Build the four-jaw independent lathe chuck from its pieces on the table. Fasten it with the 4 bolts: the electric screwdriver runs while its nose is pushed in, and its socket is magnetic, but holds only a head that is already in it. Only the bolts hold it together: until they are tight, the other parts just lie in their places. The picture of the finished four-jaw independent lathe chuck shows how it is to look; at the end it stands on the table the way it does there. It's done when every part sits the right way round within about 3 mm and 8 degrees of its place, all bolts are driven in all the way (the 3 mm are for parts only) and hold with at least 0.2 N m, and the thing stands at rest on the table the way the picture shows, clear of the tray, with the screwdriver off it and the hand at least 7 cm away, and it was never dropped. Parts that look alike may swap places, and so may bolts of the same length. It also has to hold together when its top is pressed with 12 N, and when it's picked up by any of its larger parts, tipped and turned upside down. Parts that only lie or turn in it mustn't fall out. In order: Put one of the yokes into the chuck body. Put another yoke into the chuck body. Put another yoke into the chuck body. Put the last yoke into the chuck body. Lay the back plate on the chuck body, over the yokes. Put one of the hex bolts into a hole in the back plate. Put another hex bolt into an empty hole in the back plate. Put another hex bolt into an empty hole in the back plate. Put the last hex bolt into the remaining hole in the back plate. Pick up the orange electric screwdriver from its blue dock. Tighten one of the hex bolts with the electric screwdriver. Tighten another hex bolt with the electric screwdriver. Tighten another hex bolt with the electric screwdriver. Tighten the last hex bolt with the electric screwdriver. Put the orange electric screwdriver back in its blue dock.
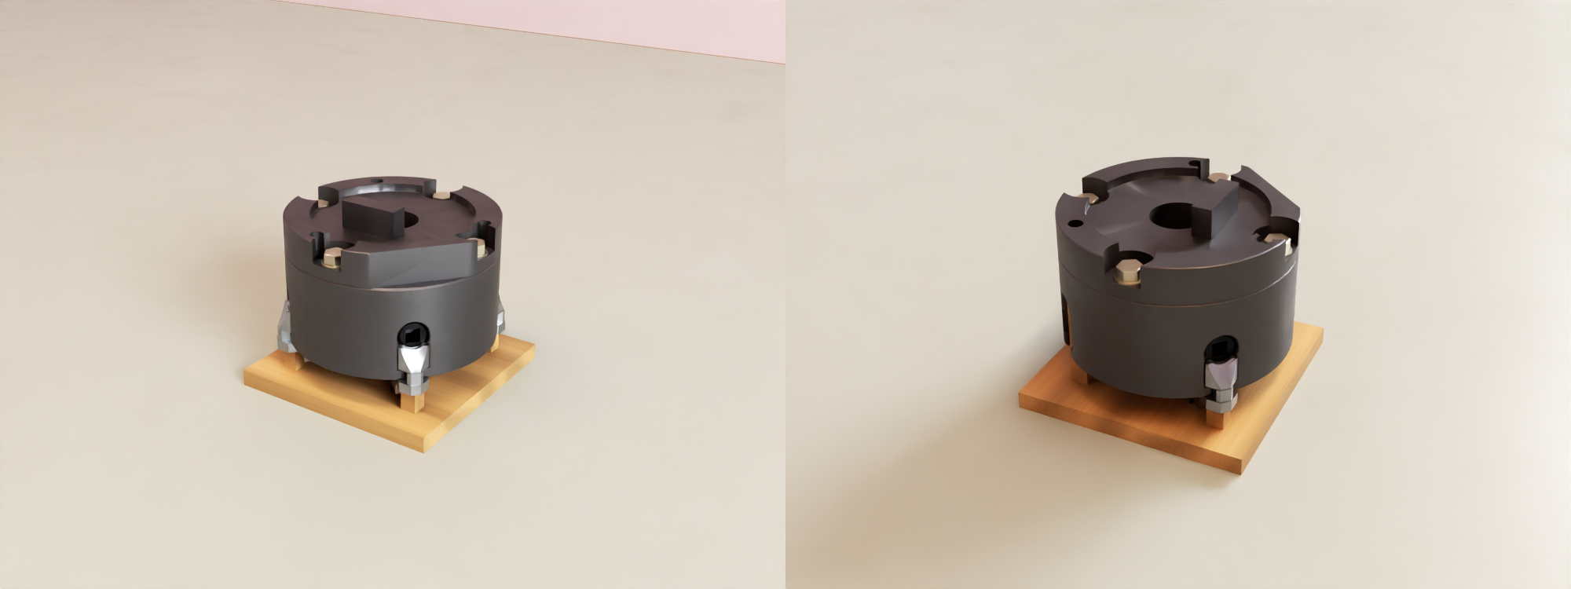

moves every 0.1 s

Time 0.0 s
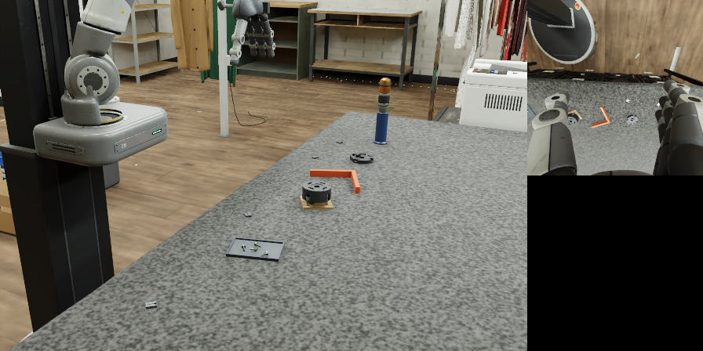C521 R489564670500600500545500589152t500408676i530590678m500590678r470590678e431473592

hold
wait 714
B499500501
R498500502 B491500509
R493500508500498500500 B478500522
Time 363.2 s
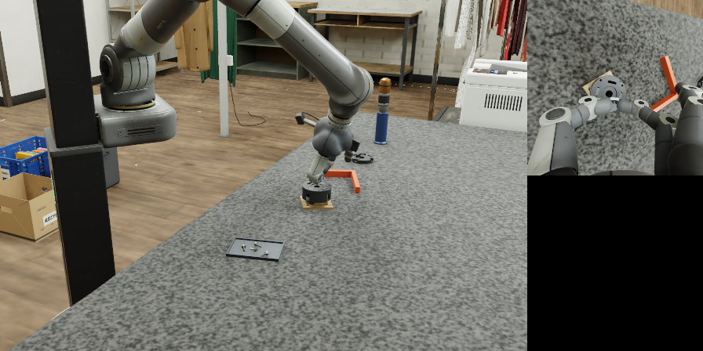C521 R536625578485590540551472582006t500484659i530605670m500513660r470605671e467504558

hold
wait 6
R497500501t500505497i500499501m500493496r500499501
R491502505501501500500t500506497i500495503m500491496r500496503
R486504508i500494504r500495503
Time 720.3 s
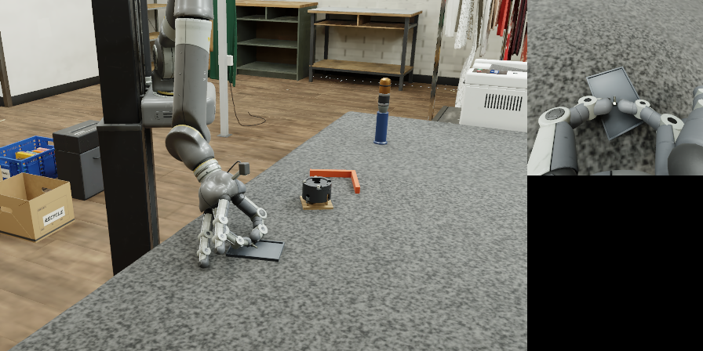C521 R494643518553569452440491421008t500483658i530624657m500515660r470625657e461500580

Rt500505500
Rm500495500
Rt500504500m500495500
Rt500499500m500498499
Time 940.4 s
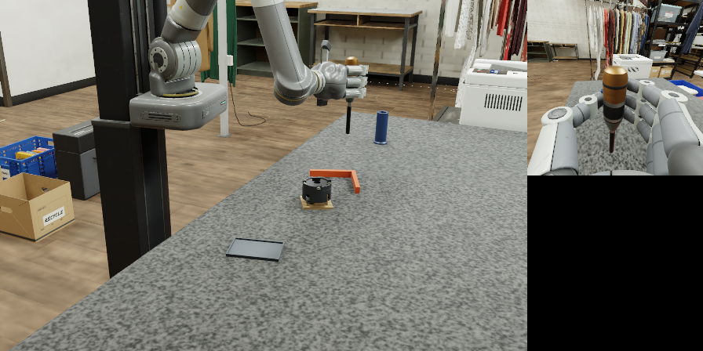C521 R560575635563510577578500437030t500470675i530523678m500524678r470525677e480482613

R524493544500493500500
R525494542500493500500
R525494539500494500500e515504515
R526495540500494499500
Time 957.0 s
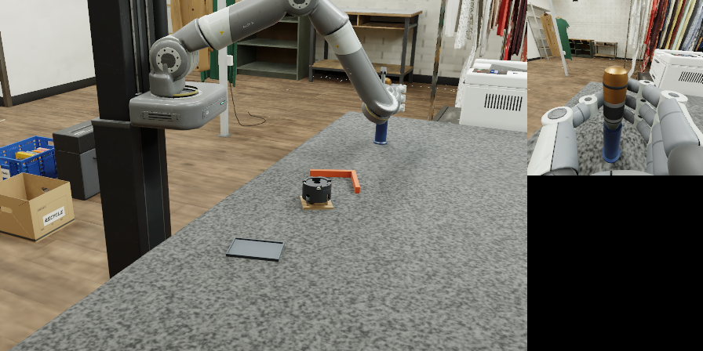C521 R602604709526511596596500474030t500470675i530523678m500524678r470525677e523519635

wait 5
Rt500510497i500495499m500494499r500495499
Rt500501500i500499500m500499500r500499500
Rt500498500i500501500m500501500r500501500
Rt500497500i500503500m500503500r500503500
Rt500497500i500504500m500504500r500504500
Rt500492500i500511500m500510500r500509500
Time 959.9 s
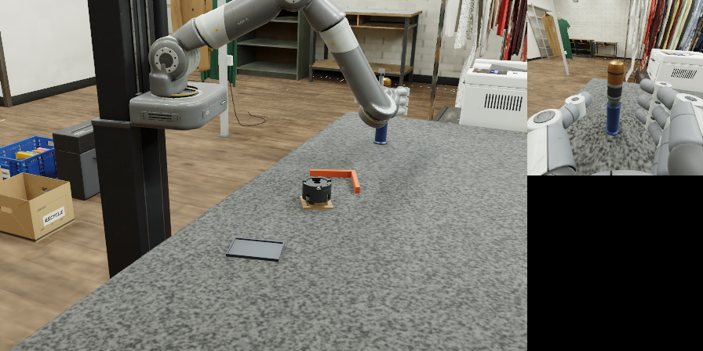C521 R597602691526511596596500474079t500447676i530550678m500550678r470550678e520515627

hold
hold
hold
hold
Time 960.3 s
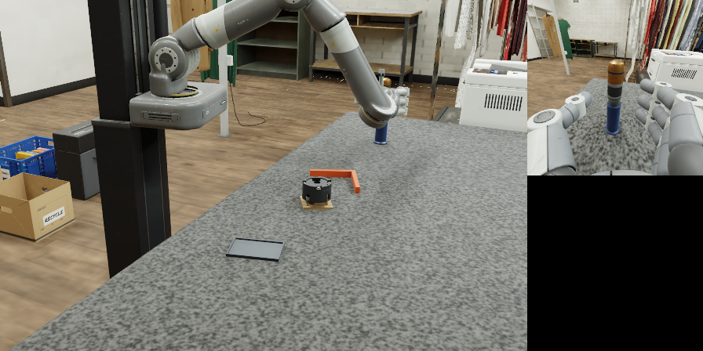C521 R597602691526511596596500474079t500447676i530550678m500550678r470550678e520516627

hold
hold
hold
hold
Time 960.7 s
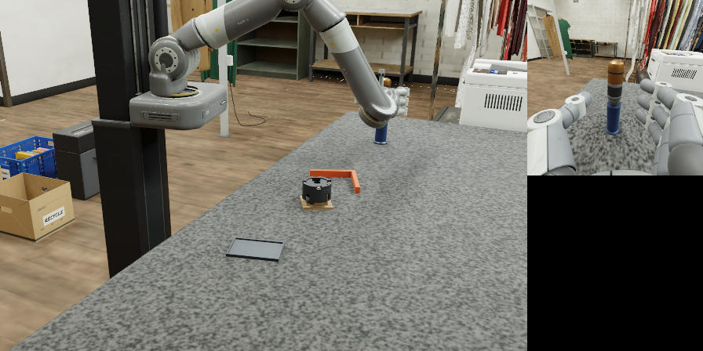C521 R597602691526511596596500474079t500447676i530550678m500550678r470550678e520516627

done
